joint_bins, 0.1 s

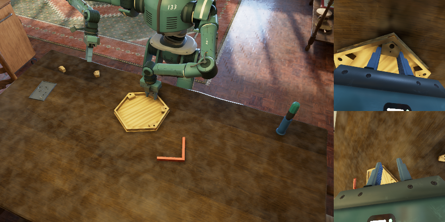R joints 107 74 -101 133 70 -76 -73, 429 -275 264, 50 0 -87, -61 -71 -35, 37. L joints 73 21 -104 106 -111 75 -95, 351 33 30, -1 -1 -100, 8 100 -1, 39. Torso joints 397. Base. Camera 1258 502 1111, -59 -24 -77, -38 92 0

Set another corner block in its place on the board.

128 128 128 128 128 128 128 85 128 128 128 128 128 128 128 0 128 128 128 128
